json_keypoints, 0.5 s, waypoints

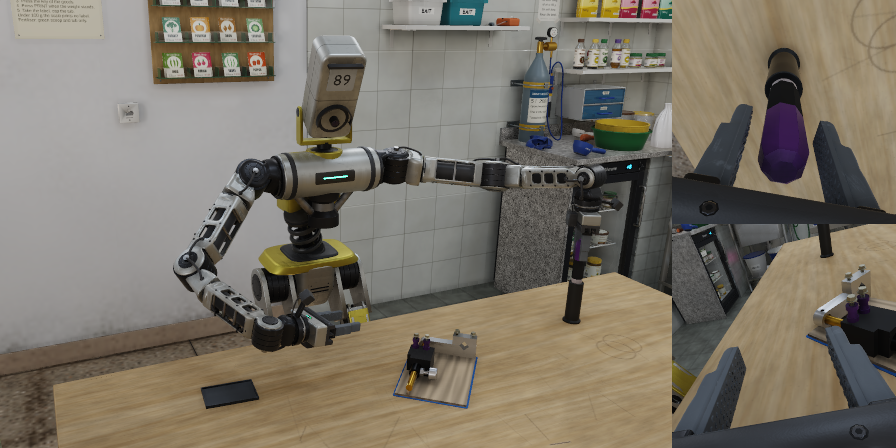R 437 -131 121, -15 98 -13, 99 15 -1, 60. L 480 550 199, 0 0 -100, 86 -52 0, 46. Base. Camera 1633 -760 779, -85 43 -30, 45 90 1
{"right": {"points": [455.7, -249.0, 136.5, 397.7, -137.6, 121.2, 476.9, -125.3, 120.4]}, "left": {"points": [480.0, 549.9, 319.0, 508.2, 532.8, 199.0, 451.6, 567.1, 199.1]}, "base": [0.0, 0.0, 0.000]}

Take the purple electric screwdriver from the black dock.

{"right": {"points": [455.6, -248.9, 136.2, 397.6, -137.5, 120.9, 476.8, -125.2, 120.1]}, "left": {"points": [479.7, 550.9, 298.8, 508.1, 533.7, 178.8, 451.5, 568.1, 178.7]}}
